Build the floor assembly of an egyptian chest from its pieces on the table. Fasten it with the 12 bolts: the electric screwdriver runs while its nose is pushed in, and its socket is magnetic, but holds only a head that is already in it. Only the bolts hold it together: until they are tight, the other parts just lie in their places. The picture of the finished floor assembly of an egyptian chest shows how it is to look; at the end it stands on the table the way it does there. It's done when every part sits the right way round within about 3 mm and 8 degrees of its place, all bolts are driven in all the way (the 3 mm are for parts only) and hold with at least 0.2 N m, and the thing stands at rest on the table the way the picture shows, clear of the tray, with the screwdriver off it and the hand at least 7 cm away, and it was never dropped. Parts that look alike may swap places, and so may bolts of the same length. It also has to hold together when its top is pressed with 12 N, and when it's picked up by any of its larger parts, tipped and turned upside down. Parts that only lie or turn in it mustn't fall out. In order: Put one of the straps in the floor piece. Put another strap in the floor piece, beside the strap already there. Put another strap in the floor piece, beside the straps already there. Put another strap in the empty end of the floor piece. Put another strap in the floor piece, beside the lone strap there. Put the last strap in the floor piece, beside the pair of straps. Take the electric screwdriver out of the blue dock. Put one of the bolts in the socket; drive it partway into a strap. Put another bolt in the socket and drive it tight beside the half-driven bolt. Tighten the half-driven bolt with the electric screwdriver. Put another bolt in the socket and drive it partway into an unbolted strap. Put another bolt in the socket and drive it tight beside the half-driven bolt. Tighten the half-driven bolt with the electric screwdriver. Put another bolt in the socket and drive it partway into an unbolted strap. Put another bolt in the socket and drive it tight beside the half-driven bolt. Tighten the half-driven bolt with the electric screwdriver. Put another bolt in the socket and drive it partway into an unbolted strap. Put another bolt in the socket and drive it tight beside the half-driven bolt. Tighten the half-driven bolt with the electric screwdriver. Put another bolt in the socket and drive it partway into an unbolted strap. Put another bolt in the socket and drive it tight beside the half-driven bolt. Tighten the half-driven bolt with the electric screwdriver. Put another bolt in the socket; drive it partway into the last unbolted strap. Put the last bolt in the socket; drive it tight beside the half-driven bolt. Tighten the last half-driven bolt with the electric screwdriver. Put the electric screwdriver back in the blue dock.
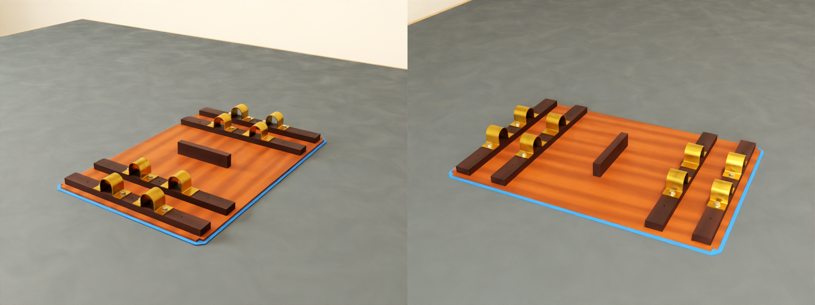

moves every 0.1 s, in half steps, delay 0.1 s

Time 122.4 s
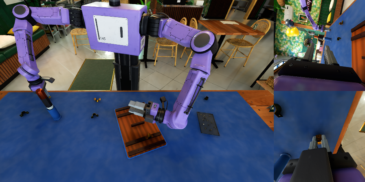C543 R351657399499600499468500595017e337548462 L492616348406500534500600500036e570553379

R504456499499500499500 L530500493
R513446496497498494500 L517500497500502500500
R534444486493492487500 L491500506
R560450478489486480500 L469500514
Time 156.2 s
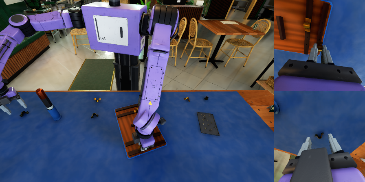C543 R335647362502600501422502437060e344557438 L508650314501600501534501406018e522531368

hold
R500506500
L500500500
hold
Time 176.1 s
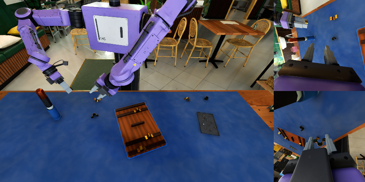C543 R405632388547587487448539576041e337551458 L449611362432571520568571481036e537510379

R607470434531564466500
R608472433534564466500e528498411
R607470432536562465500 Le499496496
R604472434537558466500e536498414
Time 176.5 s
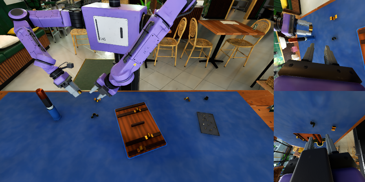C543 R424627377557580484488527595041e342550442 L449611362432571520568571481036e537510379

R597472439536552468500
R580478450530544473500
R561480460524534479500
R537486475514520486500
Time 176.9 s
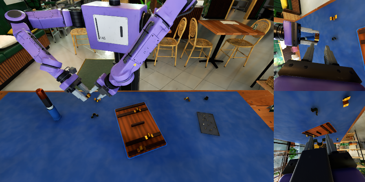C543 R440622368566573482520506598041e348549431 L449611362432571520568571481036e537510378

R518492487
hold
hold
R500500500500502500500
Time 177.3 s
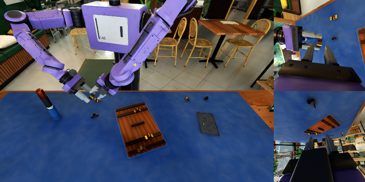C543 R443621366568571481526501596041e349549429 L449611362432571520568571481036e537510378

hold
hold
hold
hold
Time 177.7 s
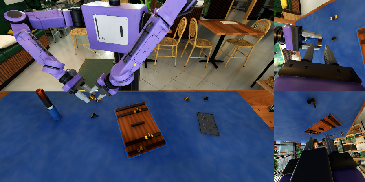C543 R443621366568571480527501596041e349549429 L449611362432571520568571481036e537510378

hold
L497504500
L489514503
L479524504
L474528505
L474526505500498500500
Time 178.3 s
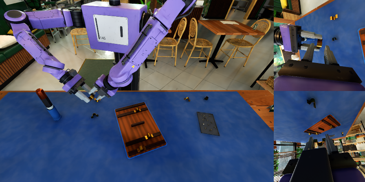C543 R443621366567571480527501596041e349549429 L446615363432571520568571481036e535512376

L477524505
L482520504
L489512503
hold
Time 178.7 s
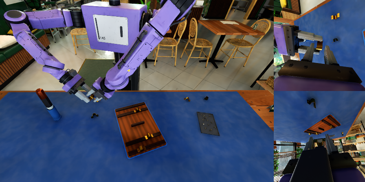C543 R443621366567571480527501596041e349549429 L442618363432571520568571481036e533516374

hold
hold
L500500500500500500464
hold
hold
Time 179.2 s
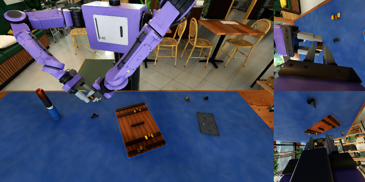C543 R443621366567571481527501596041e349549429 L442618363432571520568571481018e532516374

hold
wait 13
R500500500500500500519
hold
hold
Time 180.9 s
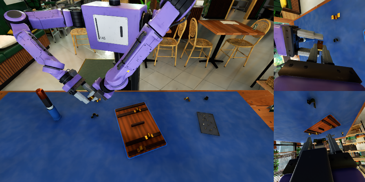C543 R443621366567571481527501596060e349549429 L442618363432571520568571481018e532516374

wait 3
R497494503 L501498501
R489486506 L506492500
R477474508 L511488497
R465464510499498501500e477494537 L518482493
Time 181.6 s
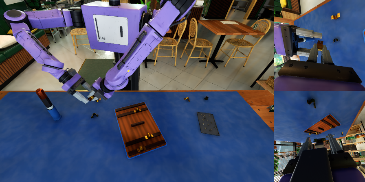C543 R442619366567571481527501596060e348548431 L443617363432571519568571481018e533515375

R462462510496494504500 L527484490497502497500
R465470510491488508500 L540490483493506496500
R474486505484478515500 L551504475487512490500
R486504500476466524500 L567516465482516487500
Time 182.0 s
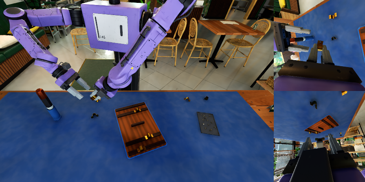C543 R436614368566573481521506598060e345546436 L449616361434573519569568477018e535511376

R497518494469454531500 L577526455478522483500
R503530494466448534500e520498466 L585534450475524480500
R507534493466442536500 L588536444473526479500e487492513
R509534494466440536500 L591536444473528479500
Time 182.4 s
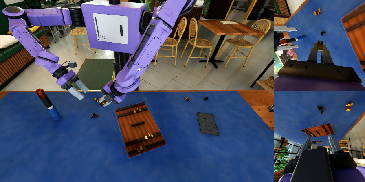C543 R435618367556581484489526596060e348545431 L463621353445582516571557458018e535509378

R509534494469438536500 L591536444475528477500
R507532493471436537500 L592534446476530476500
R507534493473436535500 L592532446478530477500
R506534492477434534500 L591532447479532476500
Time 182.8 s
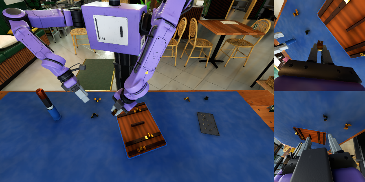C543 R436624366543589487449536578060e353545424 L478627344458590512569540439018e533510378

R506534492479434532500e536504459 L590532448479532476500
R507532493481432532500 L587532448480532474500
R506532494484430532500 L587532448482532476500
R506532494486430531500e541510462 L588532447483532474500
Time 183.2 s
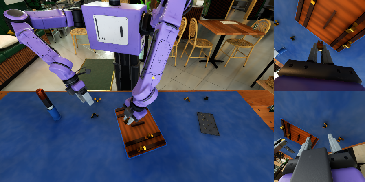C543 R437630364530595491417531546060e360546417 L493632335473596508560523423018e531512377

R507532493490430530500 L591534447485532476500
R509532492491428528500 L591532447486532474500e485524484
R509530492494428528500e548514464 L587530448487532476500
R507530493497426528500 L584532451489530474500
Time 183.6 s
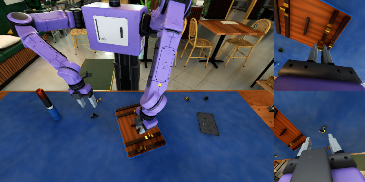C543 R438635362516599496401516505060e368547411 L509638326489599504546509412018e530516374

R506534494498430527500 L573536457490526479500
R504536493501438524500e545522472 L555540465493522484500
R503546494503454517500 L538546479494514489500
R501552496501472510500 L521548490
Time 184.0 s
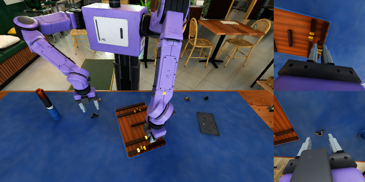C543 R439642361503600499405502468060e375551406 L520645320499600501534501406018e529523372

R500552497500486506500 L509544497499502496500
R500544500 L500536500
R501532501 L499526501
hold
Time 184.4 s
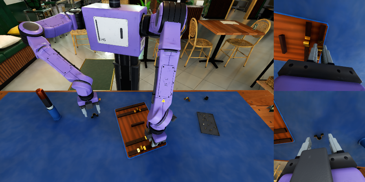C543 R439649361500600500407500462060e379555404 L521651320501600501533500406018e528528369

hold
R500502503
hold
hold
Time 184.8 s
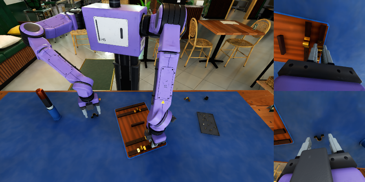C543 R439650361500600499407500462060e379556404 L521652320501600500533500406018e528528369

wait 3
L500500500
L500504500
L500506500
L500510500
L499510499
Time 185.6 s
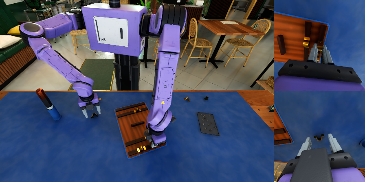C543 R439650361500600499407500462060e379556404 L521653320501600500533500406018e528529369

L499510499
L500508500
L500508500
L500506503
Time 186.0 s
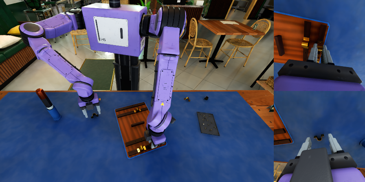C543 R439650361500600499407500462060e379556404 L521654320501600500533500406018e528531369

L499506501
L500506503
L500506500
L500500500
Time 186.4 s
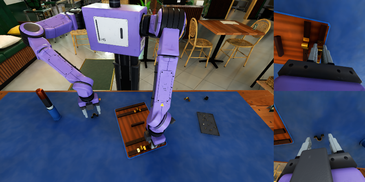C543 R439650361500600499407500462060e379556404 L521655320501600500533500406018e528531368

hold
hold
hold
hold
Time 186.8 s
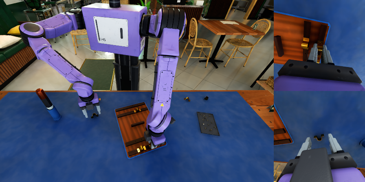C543 R439650361500600499407500462060e379556404 L521655320501600500533500406018e528531368

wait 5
L500498500
hold
L503498500
hold
L503502500
hold
L500504500
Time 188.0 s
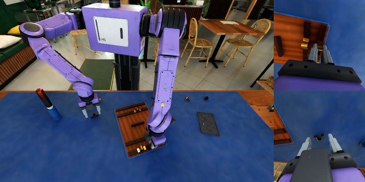C543 R439650361500600499407500462060e379556404 L521655320501600500533500406018e528531368

L500504500
L500506500
L500500500
hold
hold
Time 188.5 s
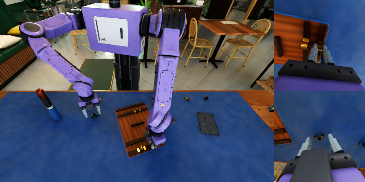C543 R439650361500600499407500462060e379556404 L521655320501600500533500406018e528531368

hold
hold
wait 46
L500500500500500500515
L500500500500500500512
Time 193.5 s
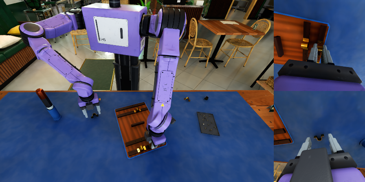C543 R439650361500600499407500462060e379556404 L521655320501600500533500406018e528531368

hold
hold
L500498500
L500490500
L499480501
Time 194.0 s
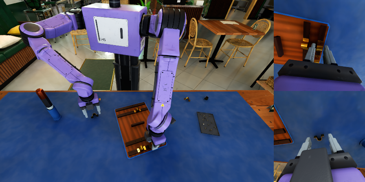C543 R439650361500600499407500462060e379556404 L521655320501600500533500406030e528531368

L499466501500500503500
L499456501500498503506
L496454501501492507500
L494456503506484511500
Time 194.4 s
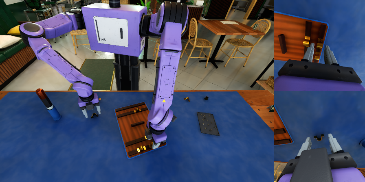C543 R439650361500600499407500462060e379556404 L521649320499600500534501406036e530526370

L489462506508472520500
L486470508514462528500
L480476511518454536500
L476480513524448541500
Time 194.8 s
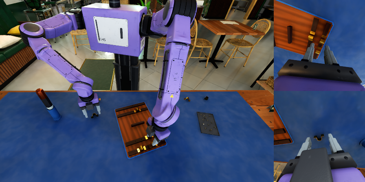C543 R439650361500600499407500462060e379556404 L518643321485599505551513415036e538524372

L474482514528444543500
L474482514532444541500
L474480514536444540500
L474478514541448539500
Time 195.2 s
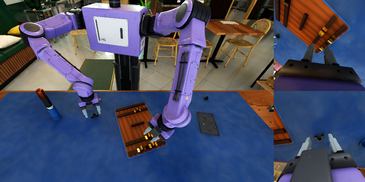C543 R439650361500600499407500462060e379556404 L514639323458590512569540440036e549528373

L476480513542452537500
L477480511542458534500
L483484508535466527500
L489486506527476521500
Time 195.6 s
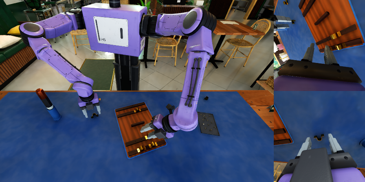C543 R439650361500600499407500462060e379556404 L510636325437576519570565472036e556534374

L493492504515486513500
hold
hold
hold
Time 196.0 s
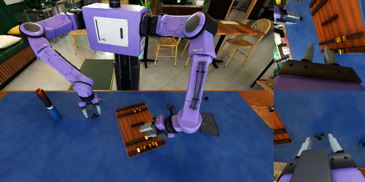C543 R439650361500600499407500462060e379556404 L509635325432571519568571481036e558536374

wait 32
R500504500500498500500
R501516504500492500500
R501528507500486500500
R501534507500486500500
R501534504500490500500
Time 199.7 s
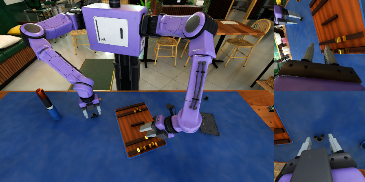C543 R439653362500600500409500458060e379558404 L509635325432571519568571481036e558536374

R501532501
R500526500
R500516500
R500508500
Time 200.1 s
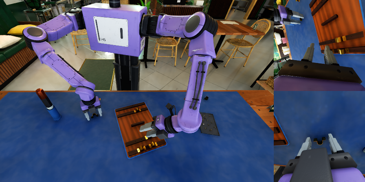C543 R440659362500600500411500455060e381561404 L509635325432571519568571481036e558536374

hold
hold
R500500500500500500460
R500500500500500500460
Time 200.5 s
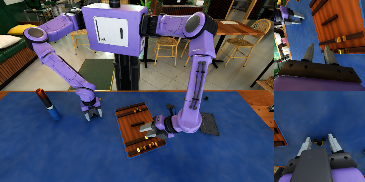C543 R440659362500600500411500455060e381561404 L509635325432571519568571481036e558536374

R500500500500500500460
R500500500500500500490
R500500500500500500490
R500500500500500500490
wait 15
R500498500 L499498501
R500486500e491498503 L487492507
R500472500 L474484517
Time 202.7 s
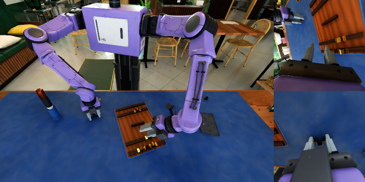C543 R440659362500600500411500455041e381561404 L509635325432571519568571481036e558535374

R500456500 L459472529e493462507
R499446501500504497500 L447462538
R501446501500516494500e480470508 L442458543
R503452503499528490500 L440460545
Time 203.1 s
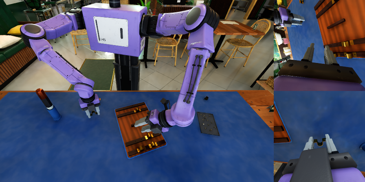C543 R440651362502600499409501458041e378556405 L501629331432571519568571481036e557528376

R503458503499544484500 L439458546
R501464501499556479500 L437458545
R503468503500566477500e460484522 L437460545
R503470503503570475500 L437460545
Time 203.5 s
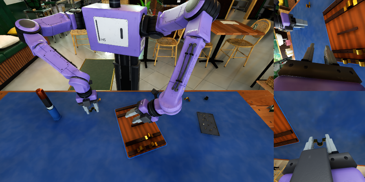C543 R440644362511599497402511486041e372552408 L490623338432571519568570481036e555520379

R503472503504570473500 L437460542
R503472503506570472500e460492528 L437460542
R503472503509570472500 L437462542
R503472503513570470500 L437462545
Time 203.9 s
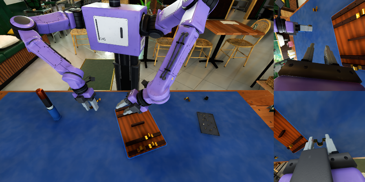C543 R441639363525597492408526528041e366550412 L479616346432571519568570481036e552514381

R503472503516568470500e466496528 L439460543
R504470504517568469500 L437458542
R506470503519566468500 L439460540
R503470503521566468500e469498531 L437460539
